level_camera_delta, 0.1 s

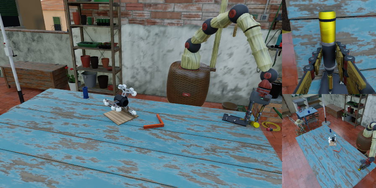R 659 574 922, -18 97 -14, -95 -14 26, 30. Base. Camera 664, 1 41 91, 100 -2 0

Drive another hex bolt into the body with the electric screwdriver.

R501499501500500500470 B500500500
